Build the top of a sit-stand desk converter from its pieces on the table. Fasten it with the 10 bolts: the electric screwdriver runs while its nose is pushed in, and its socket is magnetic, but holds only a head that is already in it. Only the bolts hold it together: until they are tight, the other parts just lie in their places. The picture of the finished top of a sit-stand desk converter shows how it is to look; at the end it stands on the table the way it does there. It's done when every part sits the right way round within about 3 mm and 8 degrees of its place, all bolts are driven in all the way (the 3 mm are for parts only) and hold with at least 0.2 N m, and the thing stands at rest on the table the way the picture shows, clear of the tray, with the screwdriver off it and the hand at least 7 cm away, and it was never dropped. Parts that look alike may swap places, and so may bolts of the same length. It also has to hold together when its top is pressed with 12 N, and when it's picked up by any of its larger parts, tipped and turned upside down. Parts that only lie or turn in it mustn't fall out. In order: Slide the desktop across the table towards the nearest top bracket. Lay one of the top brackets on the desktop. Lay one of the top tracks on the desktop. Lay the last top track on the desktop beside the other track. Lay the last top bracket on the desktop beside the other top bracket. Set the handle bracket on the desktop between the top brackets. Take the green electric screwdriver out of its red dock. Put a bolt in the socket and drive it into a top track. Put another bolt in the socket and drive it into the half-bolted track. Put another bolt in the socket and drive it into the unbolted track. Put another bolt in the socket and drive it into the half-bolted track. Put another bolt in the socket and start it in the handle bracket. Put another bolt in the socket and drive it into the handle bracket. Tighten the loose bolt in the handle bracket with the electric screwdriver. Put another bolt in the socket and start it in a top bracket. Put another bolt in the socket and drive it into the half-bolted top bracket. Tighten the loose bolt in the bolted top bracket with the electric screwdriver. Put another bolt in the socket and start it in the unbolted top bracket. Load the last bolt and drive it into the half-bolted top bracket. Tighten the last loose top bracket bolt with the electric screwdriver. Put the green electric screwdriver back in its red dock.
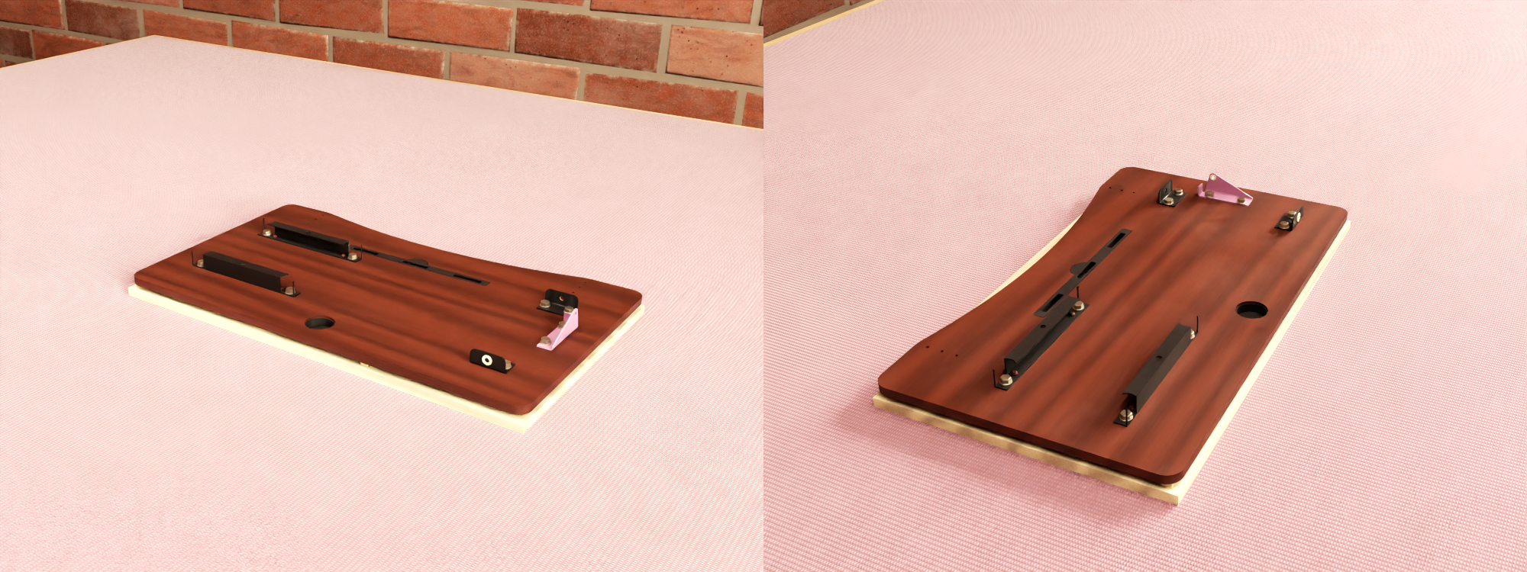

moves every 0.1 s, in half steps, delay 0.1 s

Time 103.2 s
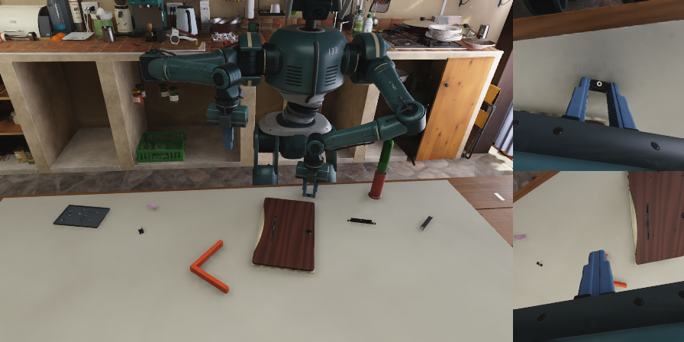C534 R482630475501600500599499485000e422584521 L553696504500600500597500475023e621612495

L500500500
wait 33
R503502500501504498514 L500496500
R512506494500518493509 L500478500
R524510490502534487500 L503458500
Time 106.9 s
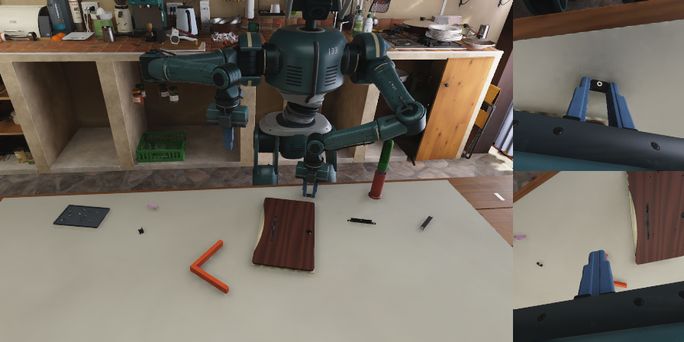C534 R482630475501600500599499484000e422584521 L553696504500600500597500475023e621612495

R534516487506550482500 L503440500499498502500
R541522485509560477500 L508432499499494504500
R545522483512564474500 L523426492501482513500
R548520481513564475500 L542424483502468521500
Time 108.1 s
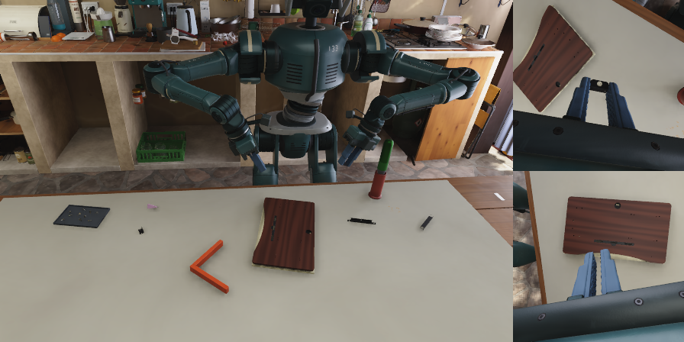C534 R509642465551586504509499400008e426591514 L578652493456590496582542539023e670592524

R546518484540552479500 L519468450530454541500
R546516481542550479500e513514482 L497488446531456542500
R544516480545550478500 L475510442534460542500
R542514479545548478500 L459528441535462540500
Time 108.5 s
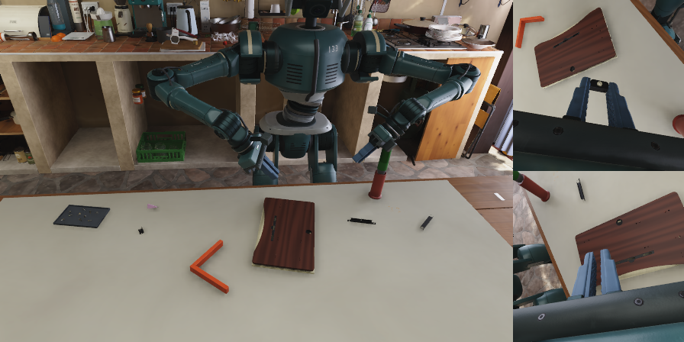C534 R519646461566575506474531408008e430595510 L582645483433574494549550572023e676594534

R543516482550544479500 L445538436540464541500
R542516483552540479500 L438544433541468542500
R545516483552538479500 L436548431543472543500
R546516484554538480500 L441548435542474540500
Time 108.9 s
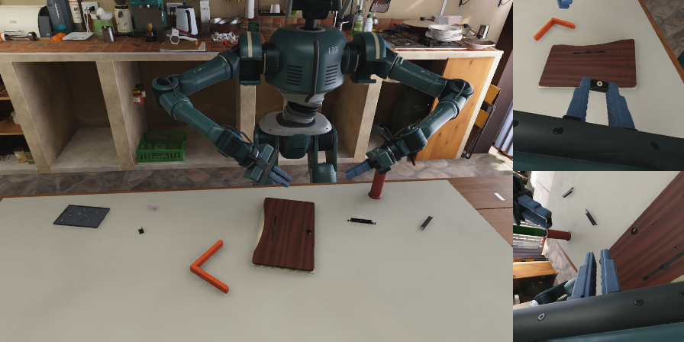C534 R528649457579561507455565439008e434600506 L572652469415553493514535593023e669606526

R546516484557534479500 L449544444539480535500
R549516484554530480500 L460536453532486528500
R555520488541522485500e535528476 L471526469523492519500
R560524496526514492500 L481514482513494512500e475522487
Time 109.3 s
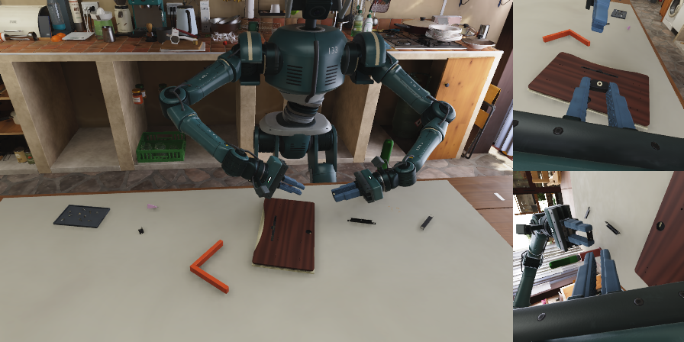C534 R538653453589545508457589483008e440608502 L561661457405531492494507600023e656622519

R555522503512506497500 L490506493505496506500
R546520504
R538516503500500500500
R529512501
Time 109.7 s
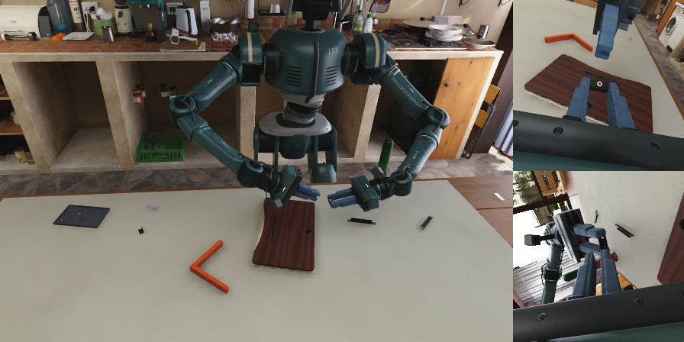C534 R550658453591540508460592497008e448612497 L558663455404526491490501600023e652626518

R516506502 L500500500
R504502501
hold
hold
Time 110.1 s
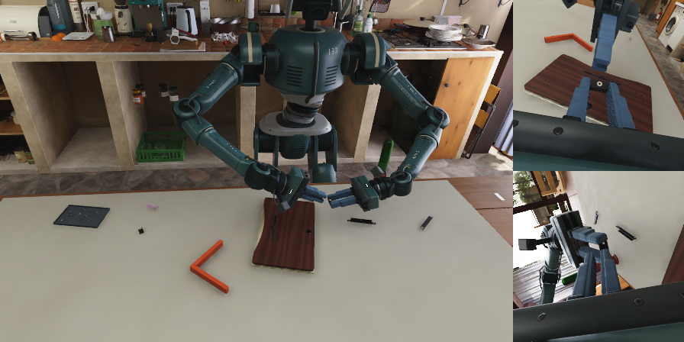C534 R553659453591540508460592497008e450613496 L558663455404526491491501600023e652626518

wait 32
R503502500
R507504500
R509504501
R509504504
R509506504
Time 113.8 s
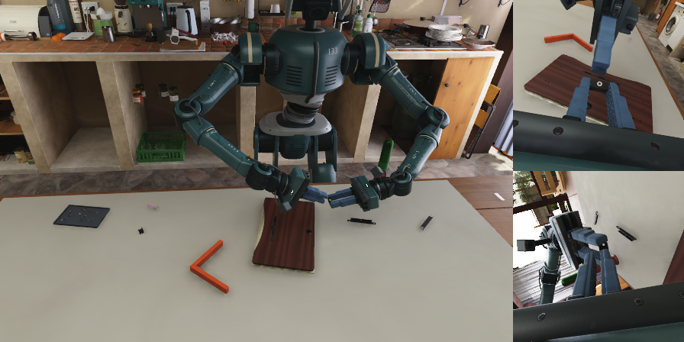C534 R554660453591540508460592496008e450614496 L558663455404526491491501600023e652626518

R509508504
R510508503
R510506503
R509504501498500499500
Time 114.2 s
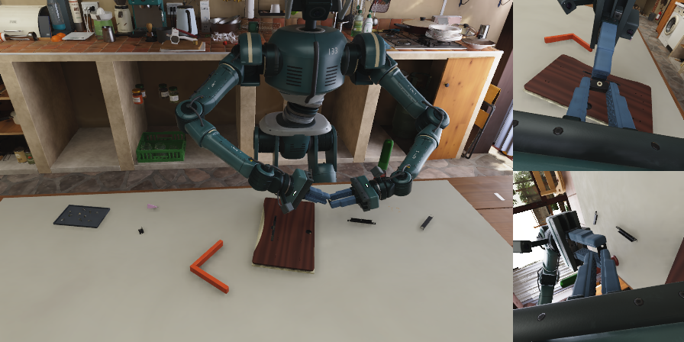C534 R556661454591540508460592497008e452614495 L558663455404526491491501600023e652626518

R509502501
R509502501
R510504503
R509504501
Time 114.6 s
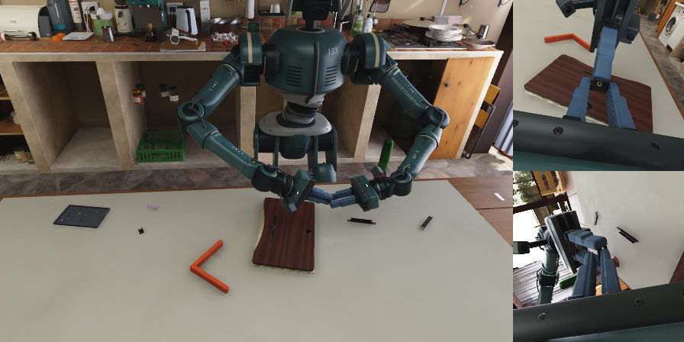C534 R558662454592540508461592496008e453615495 L558663455404526491491501600023e652626518

R507502500
R507502500
R507502500
R500500500 L500500500
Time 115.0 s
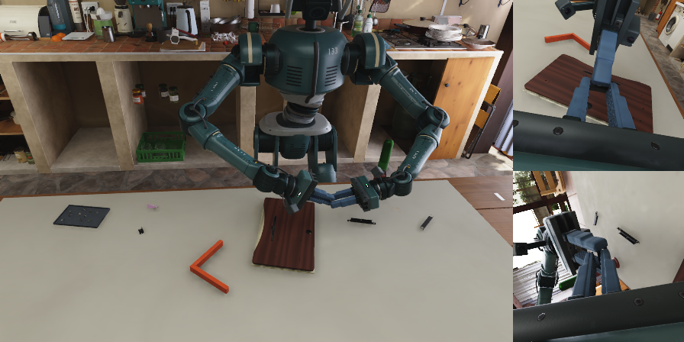C534 R560662454591540507461592496008e454616495 L559663454404526491491501600023e652625518

R497498500
hold
hold
L500500500
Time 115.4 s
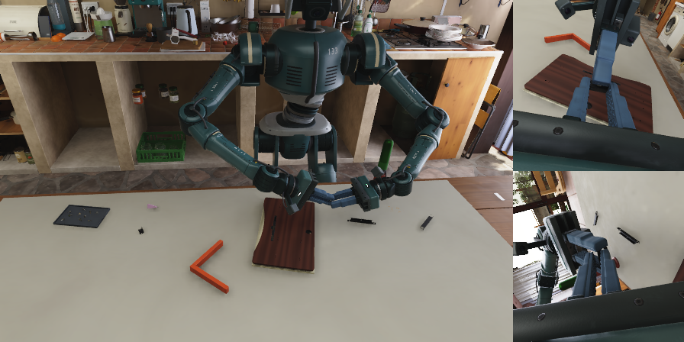C534 R560662454592540508461592496008e454616495 L559663454404526491491501600023e652626518

hold
R500500500500500500497
hold
R500498500500500500497
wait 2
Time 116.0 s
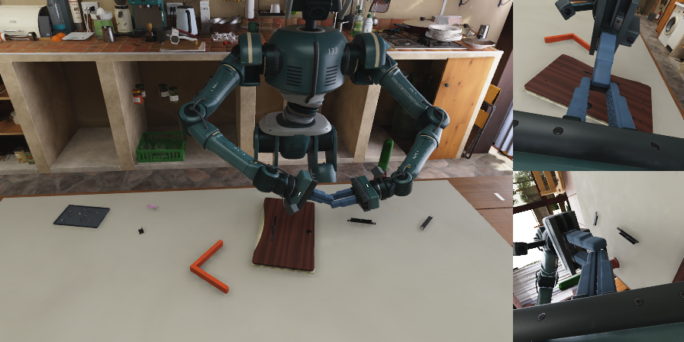C534 R560662454591540507460592496000e454616495 L559663454404526491491501600023e652626518

hold
hold
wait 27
L500502500501500498515
hold
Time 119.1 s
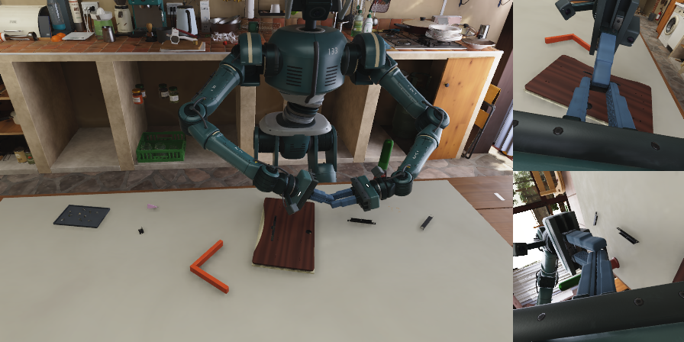C534 R560662454591540507460592496000e454615495 L559663455404526491491501600027e653625518

L498500499500500500500
hold
L504498501
L519494501
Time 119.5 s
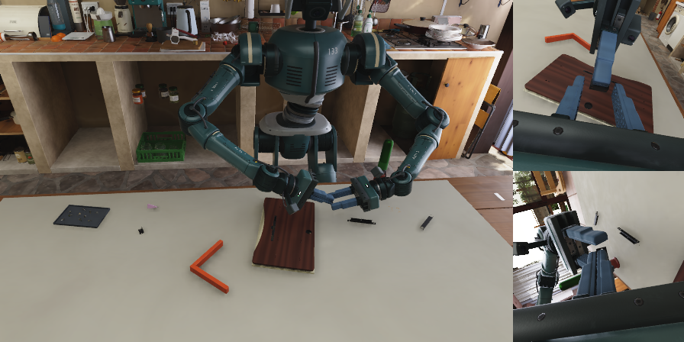C534 R560662454591540507461592496000e454616495 L559664454404526491491501600038e652626518

L536488504
L552478510501500496500
R500502503500500503500 L557468524503500490500
R497508510502500514500 L549456548502500480500
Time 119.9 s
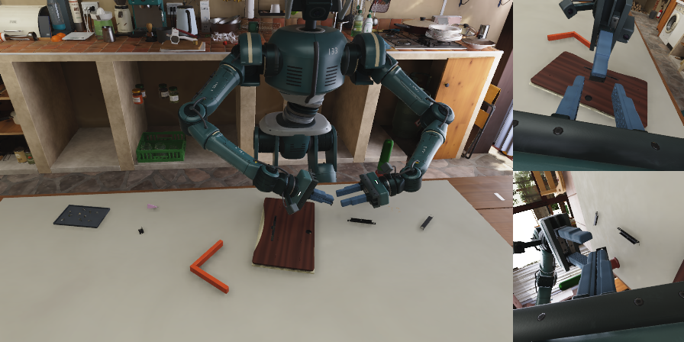C534 R560662454591540507460592496000e454616495 L567660456405529491490501600038e657623520

R496514519503502527500 L540448568503500468500
R492518524503504534500 L536438573503500462500
R492522529503504537500 L536438573504502464500
R492524531503504537500 L536440573504502464500
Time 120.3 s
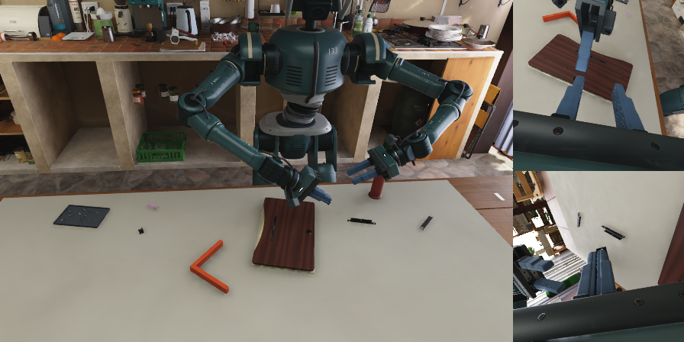C534 R558666460580559507441580499000e455603490 L577647472415552491490501600038e673601530

R492524531503506537500 L539442573505500462500
R492522531502506538500 L544448566505500462500
R492522529502506538500 L551458559504502464500
R492520529502506538500 L558468549504502464500
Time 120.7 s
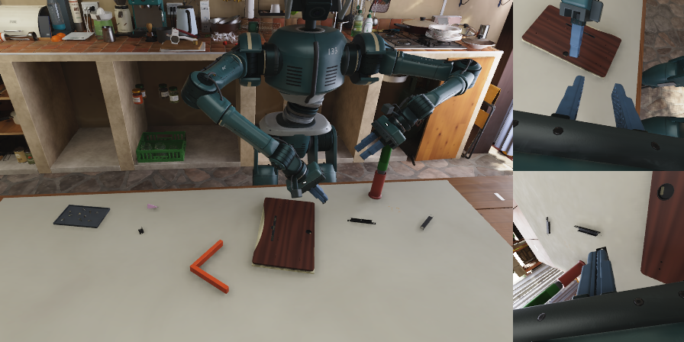C534 R557671466562579505421561503000e465584483 L586635486433573493490501600038e679588540

R489520529502508538500 L564476541505500462500e509468531
R488518531500508537500e595426495 L569482535505500462500
R489516532499508539500e583450501 L571488532505502462500e507482525
R489518532501508540500e575470502 L573494528505502462500
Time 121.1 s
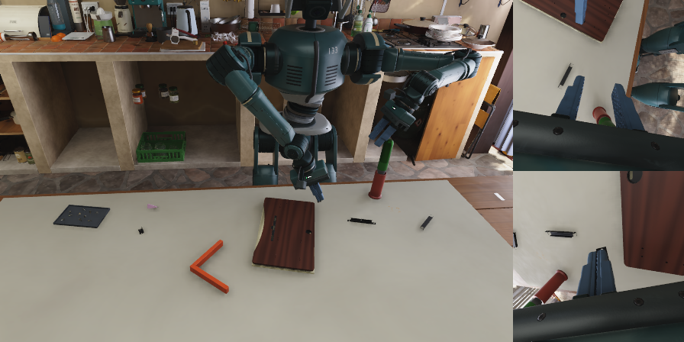C534 R555675472541591504409541507000e481570481 L598632493452587495490501600038e680584545

R490514527499508539500e568482502 L578494525505500462500
R489518529499508536500e559500501 L581500521505500462500
R492516529497508535500e547510500 L582502517505500462500
R492512524498506530500e534518497 L580502516505502462500
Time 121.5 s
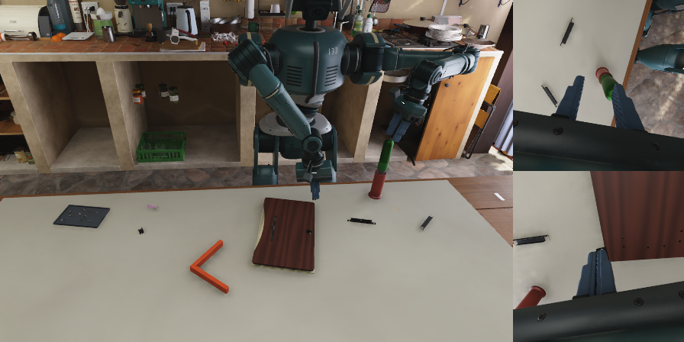C534 R553678479515599501402514513000e495566482 L615631498477597497491501600038e682582551

R493508517498504523500e521518498 L574500514505502466500
R494502508499502512500 L556500511503500475500
L537500507503500482500
L518500503
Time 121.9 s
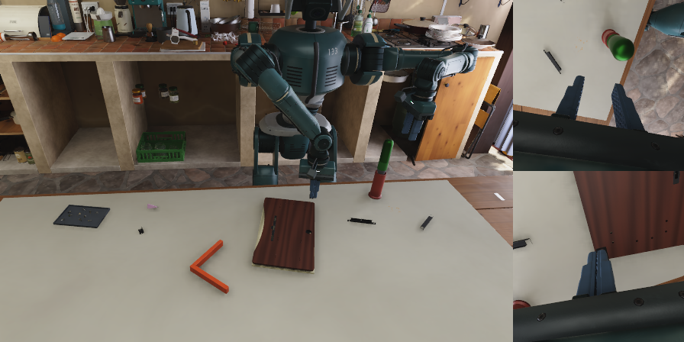C534 R551679482501600500401501515000e500569481 L628631501498600500491500600038e682582554

hold
hold
L500500500
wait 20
R500506500
R497518498e490526493
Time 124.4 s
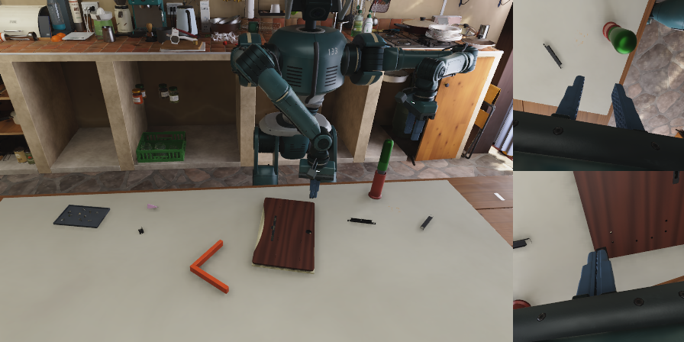C534 R551679482501600500401501515000e500569481 L630631501500600500491500600038e682582554

R494528498502502501500e483542490
R492530497e484540491
R494524498e487532493
R496514499e488524496
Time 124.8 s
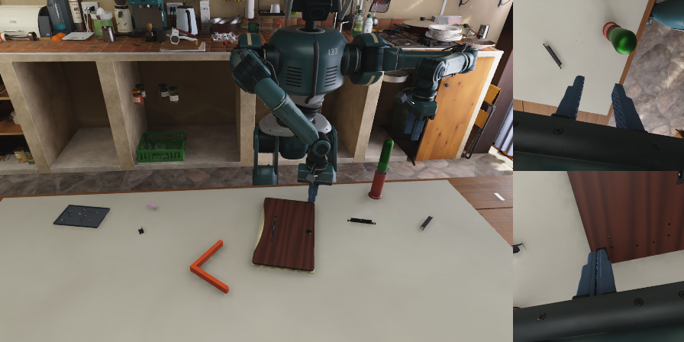C534 R550684481500600501401500516000e498576480 L629631501500600500491500600038e682583554

R497508500
R500504500
hold
hold
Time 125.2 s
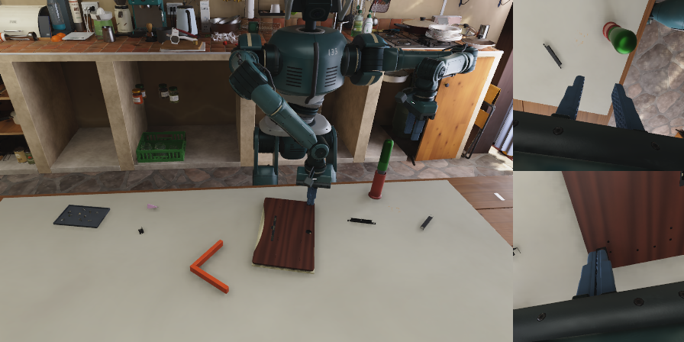C534 R550686481501600501401500516000e496579479 L630631501500600500491500600038e682583554

hold
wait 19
R499502502e491510499
R495506504e487516498
R493508503e485518497
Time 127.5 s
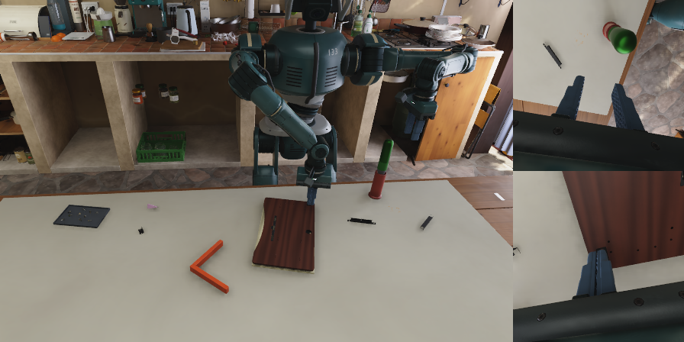C534 R550687481501600501401501516000e495580479 L630631501500600500491500600038e682583554

R493508500e485518497 Le500494500
R493510500e486518499
R493510500e486520499 Le500506500
R494506498e486518499
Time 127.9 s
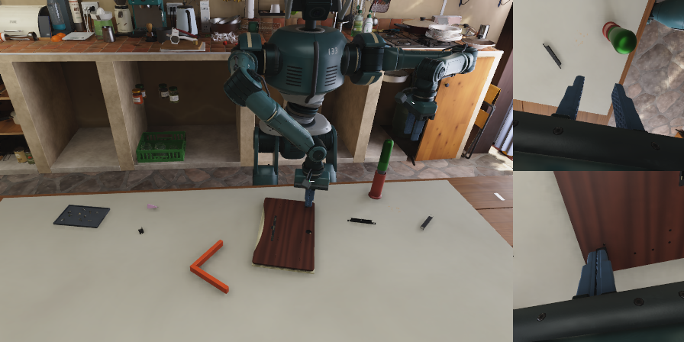C534 R548689482501600501401500516000e492584479 L630631501500600500491500600038e682583554

R494508501e487518501
R496512502e490522500 Le500500500
R498508499e490520500
R498508499497500500500e492520501
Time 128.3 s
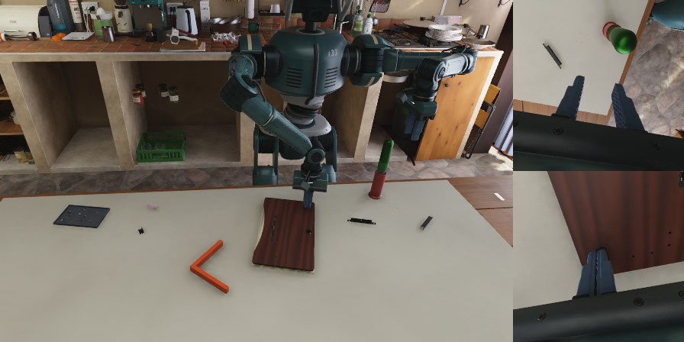C534 R547690481501600501401500516000e489588479 L630630501500600500491500600038e682584554

R500510503 Le500500500
R503504500
R500506500
R500502500
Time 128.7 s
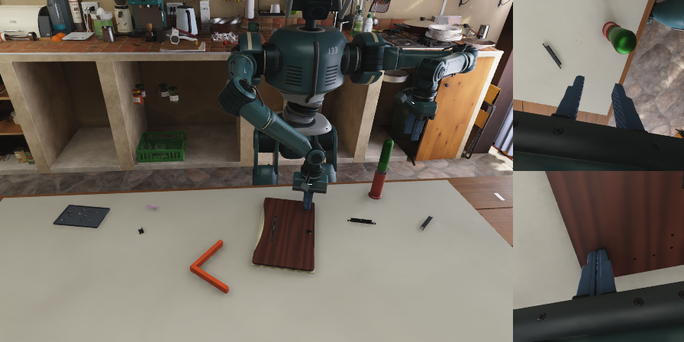C534 R547692482500600500401500516000e488591479 L630631501500600500491500600038e682582554

R500504500
R500506500
R500500500
hold
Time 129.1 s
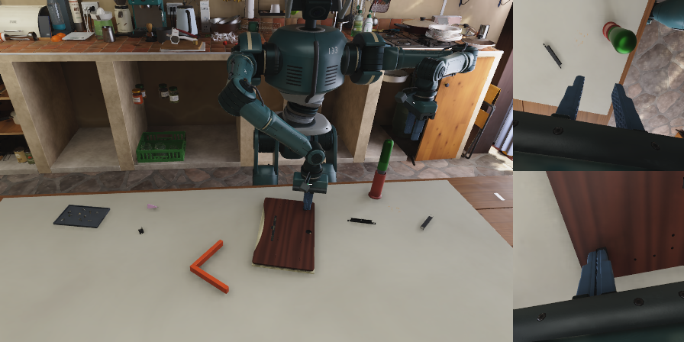C534 R547692482500600499401500516000e488591479 L630631501500600500491500600038e682582554

hold
hold
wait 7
R500500500500500500514
R500500500500500500512
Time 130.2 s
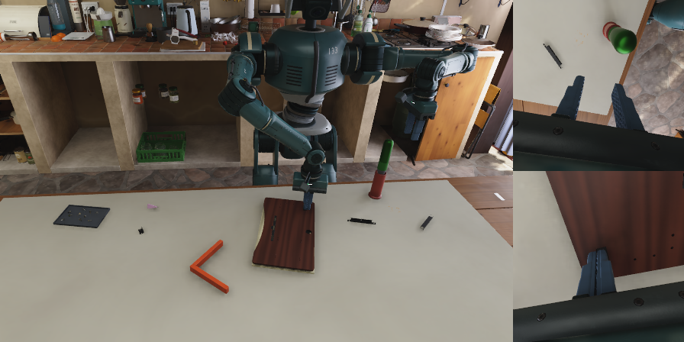C534 R547692482500600500401500516000e488591479 L630631501500600500491500600038e682582554

hold
hold
R500498500
R498488499
R500476500
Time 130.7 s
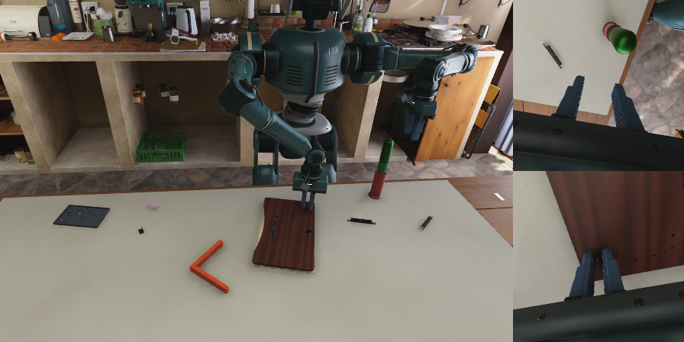C534 R547692482500600500401500516012e488590479 L630631501500600500491500600038e682582554

R501470506
R502470514
R504478515
R505488514
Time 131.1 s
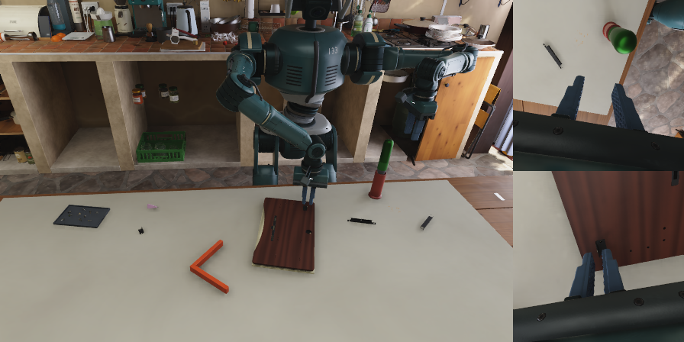C534 R547686483500600500401500516012e487587479 L630631501500600500491500600038e682582554

R501494508
R500498503
hold
hold
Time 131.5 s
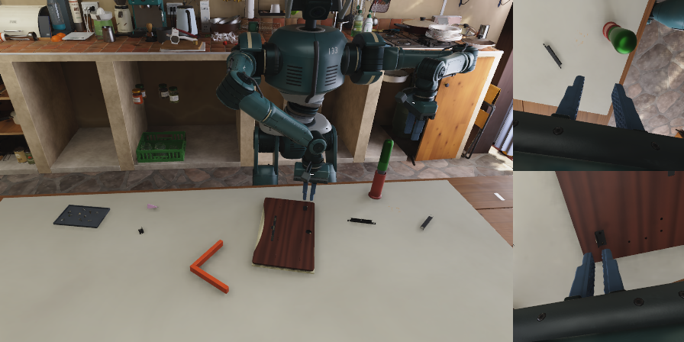C534 R548684485500600500401500516012e487586479 L630631501500600500491500600038e682582554

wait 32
L500500500500500500540
R500488500 L504508495500504500540
R499470502 L511520485500512500540
R484450501 L517538473500520500540
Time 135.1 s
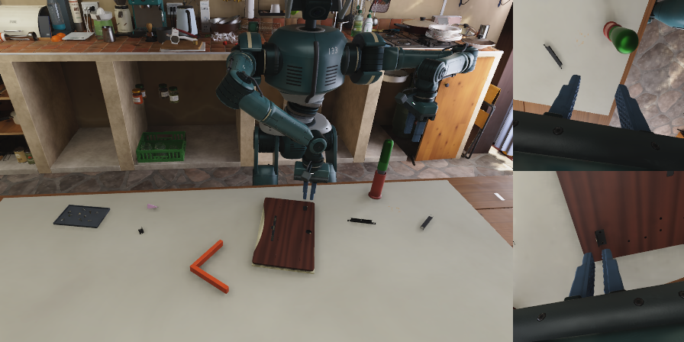C534 R548683485500600500401500516012e487586479 L630632501500600500493500600052e682582554

R464436499 L524554463500528500540
R441432492 L527564456500534500540
R425440490e419448523 L529566449500536500535
R419446489 L529566447498536499500
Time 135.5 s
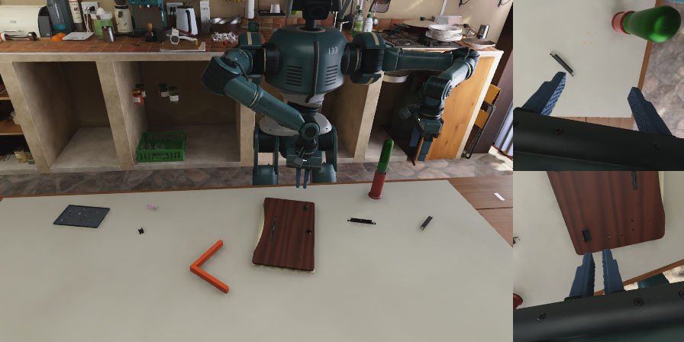C534 R539670484501600499401501516012e477577481 L635644492500600501515499599088e682584551

R419446489 L529566449498536499500
R418444487502500501500 L529566449499534502500
R418440487 L528564448499534502500
R419440486 L528562448498536499500
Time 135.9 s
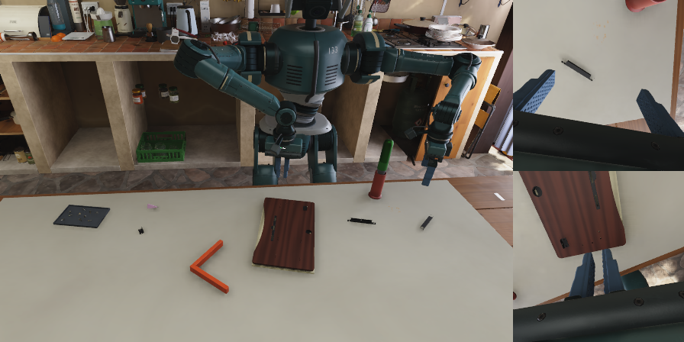C534 R519656481501600500401501516012e453567492 L642660480499600501543500590110e679588542

R419444486e417494563 L526564450498536499500
R419448486 L524562456498532499500
R420448484 L524558460500530500500e484512464
R421448487 L519544467499524502500
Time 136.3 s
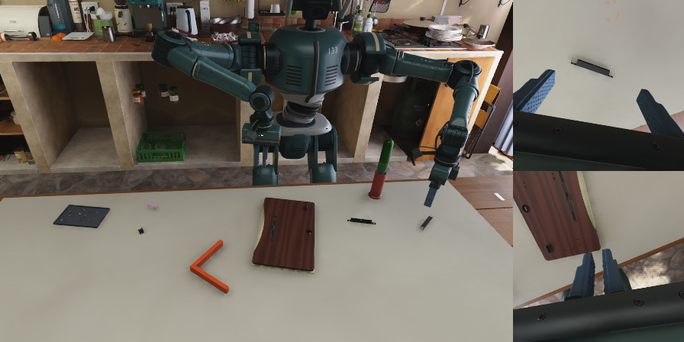C534 R502644478501600499401501516012e436566507 L647673470500600501564499577110e676592534

R419450489 L513530475497516500500
R424452489 L507518487498508499500
R433458491 L502508497
R450468491
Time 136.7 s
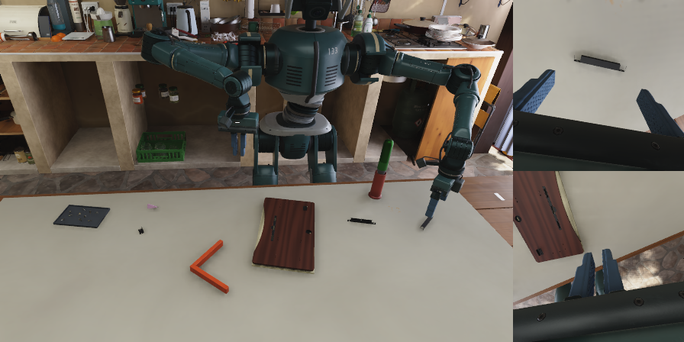C534 R487635476501600499401501516012e427568518 L649677467500600500570500572110e674593531

R466478493
R482486494
hold
hold
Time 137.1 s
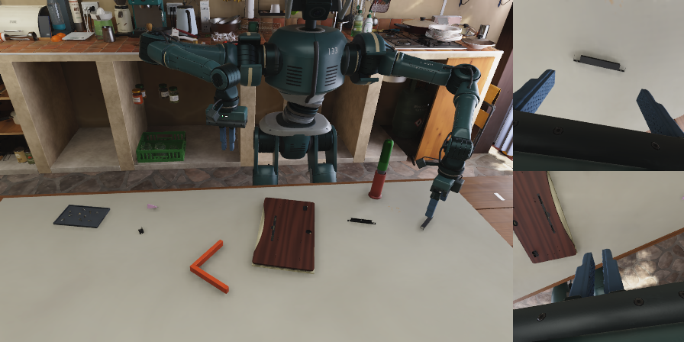C534 R481630475500600500401500516012e423570523 L649678467500600500570500572110e674593531

hold
hold
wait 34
L500508500
L499522502
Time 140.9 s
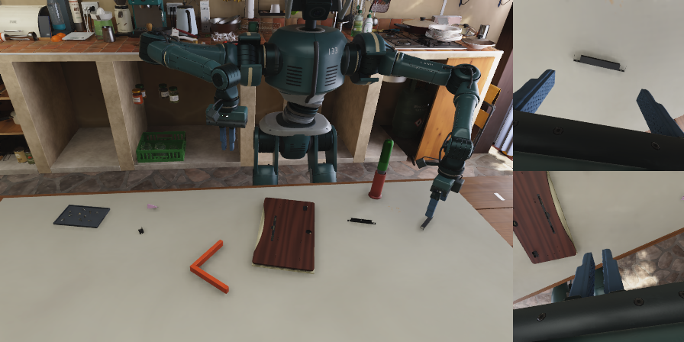C534 R481630475500600500401500516012e423570523 L649678467500600500570500572110e675593531

L496538505
L494550508
L494550508
L495538506
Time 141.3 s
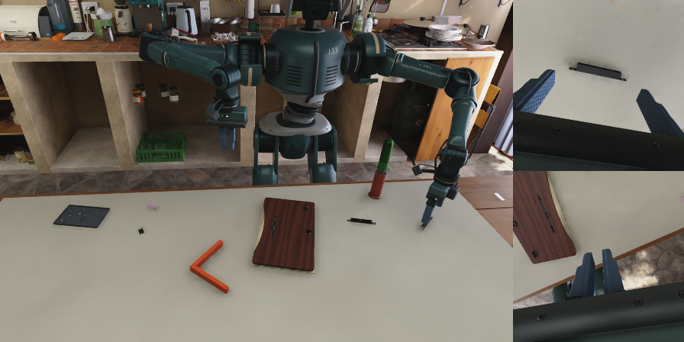C534 R481630475500600500401500516012e423570523 L648687468500600500570500572110e673597529

L496522502
L499510502500498500500
hold
L500500500
